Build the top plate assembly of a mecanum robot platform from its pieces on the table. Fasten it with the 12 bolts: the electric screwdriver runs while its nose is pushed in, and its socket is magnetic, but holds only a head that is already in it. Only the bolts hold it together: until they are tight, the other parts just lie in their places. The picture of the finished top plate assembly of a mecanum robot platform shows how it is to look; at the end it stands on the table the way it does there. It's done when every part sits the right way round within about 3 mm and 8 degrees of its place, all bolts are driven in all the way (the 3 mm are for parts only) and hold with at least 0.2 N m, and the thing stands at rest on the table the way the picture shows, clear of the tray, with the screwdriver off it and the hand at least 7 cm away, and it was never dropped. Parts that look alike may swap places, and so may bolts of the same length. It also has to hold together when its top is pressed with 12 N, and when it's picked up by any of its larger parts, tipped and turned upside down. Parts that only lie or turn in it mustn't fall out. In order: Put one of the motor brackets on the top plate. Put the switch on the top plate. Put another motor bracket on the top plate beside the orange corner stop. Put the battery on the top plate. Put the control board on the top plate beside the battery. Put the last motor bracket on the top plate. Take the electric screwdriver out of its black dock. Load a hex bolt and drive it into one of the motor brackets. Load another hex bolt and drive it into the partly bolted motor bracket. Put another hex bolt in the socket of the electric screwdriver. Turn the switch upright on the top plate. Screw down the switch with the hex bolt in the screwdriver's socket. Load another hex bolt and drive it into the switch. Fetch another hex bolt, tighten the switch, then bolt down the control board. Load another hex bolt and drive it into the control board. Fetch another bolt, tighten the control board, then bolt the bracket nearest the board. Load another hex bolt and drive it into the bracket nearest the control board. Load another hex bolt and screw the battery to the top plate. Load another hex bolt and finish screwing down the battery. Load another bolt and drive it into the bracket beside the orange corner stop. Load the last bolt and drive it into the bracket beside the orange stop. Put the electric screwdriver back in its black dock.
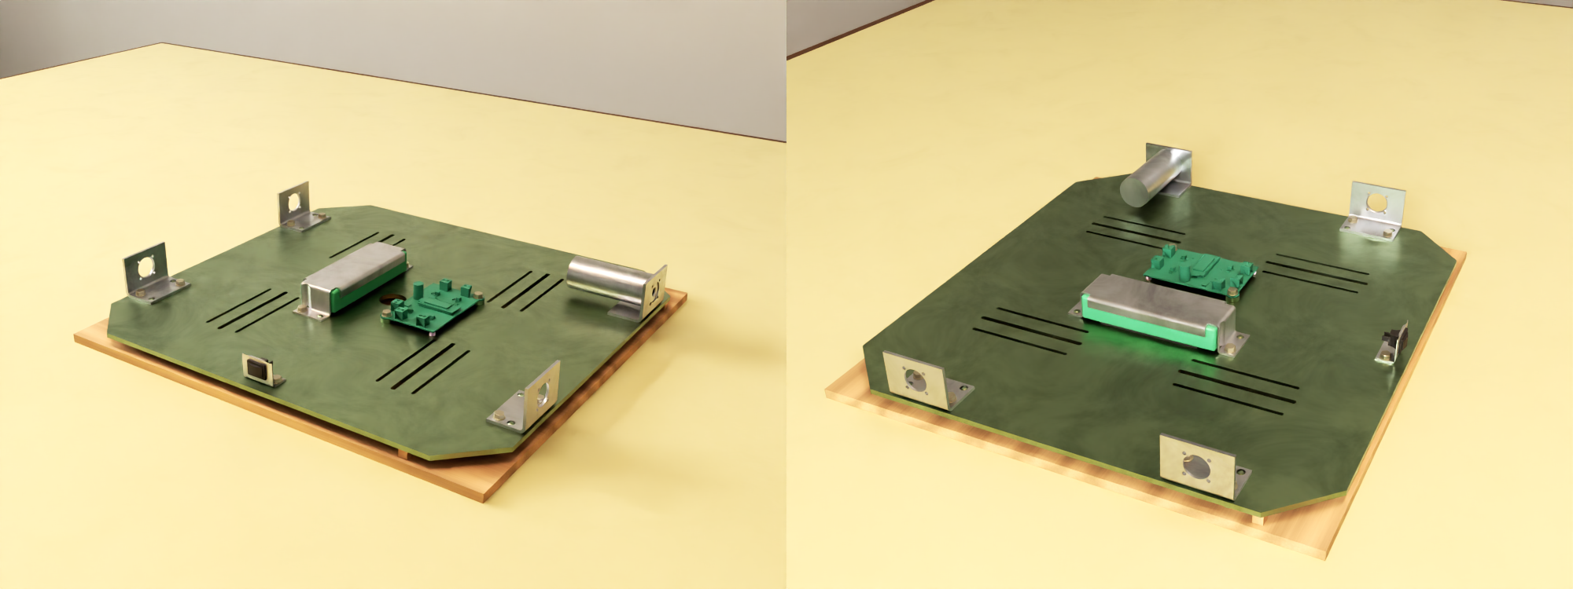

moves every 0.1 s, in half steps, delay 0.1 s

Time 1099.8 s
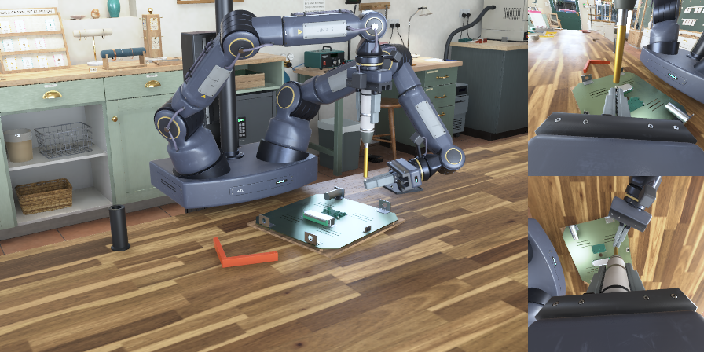C518 R560583610500600500559500419035e481528610 L560625610404523486485500599002e583551655

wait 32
R497500503
R497504503
R496504501
R496502501
R496500501
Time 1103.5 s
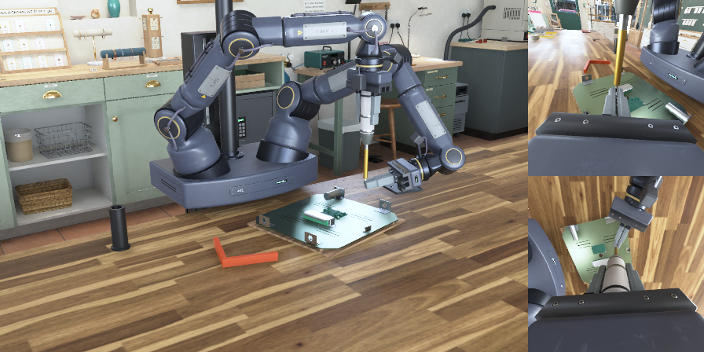C518 R560584610500600500559500419035e481528610 L560625610404523485485500599002e583551655

hold
R498500501
R498500501
R496500499500514500500
R496500499500530500500
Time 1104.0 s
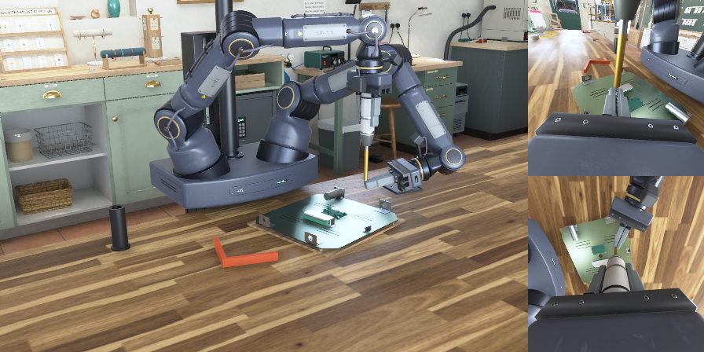C518 R560585610500600500559500419035e481528609 L560625610404523485485500599002e583551655

R496498501498536501500
R498498501498538501500 L499496502
R498498501500538500500
R496498501500538500500
R496498501498538501500
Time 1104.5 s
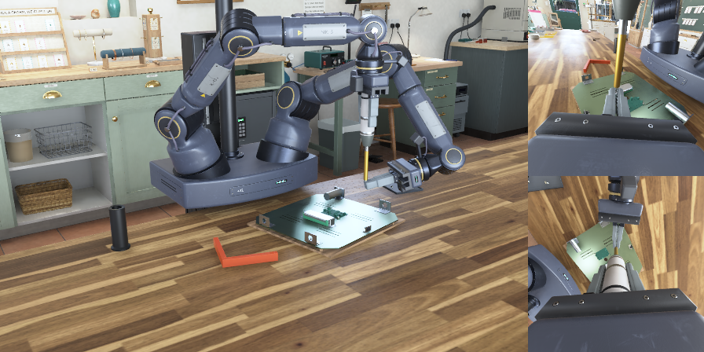C518 R560585610500600500530500404035e481527611 L560625610404523485485500599002e583550655

R496498501498536501500
R496498501500536500500
R496498501500538500500
R496498501498538501500
R497498503498538501500
